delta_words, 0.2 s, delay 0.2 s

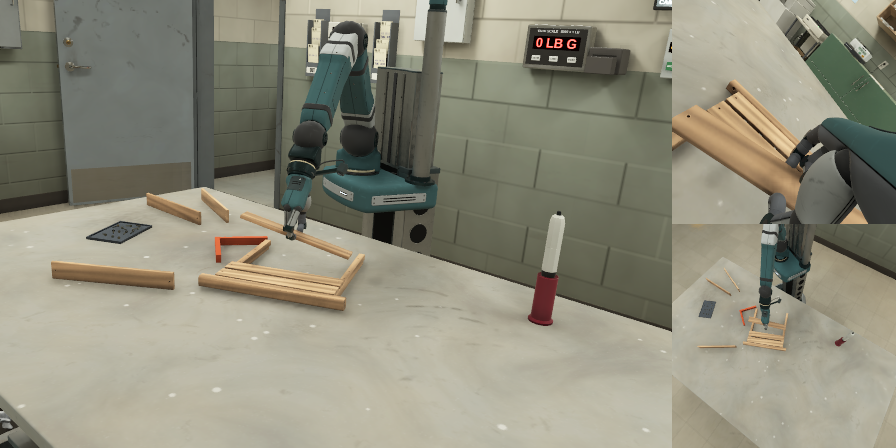R -65 417 1238, -1 100 1, -27 1 -96, 19, tips 16 24 106, 17 70 107, 6 45 63. Base. Camera 501, 2 29 96, 100 -6 0

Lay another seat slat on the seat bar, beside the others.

R left 2 down 3 near 1 tipaway 0 close 15t501510496i501491497m500500500 B500500500
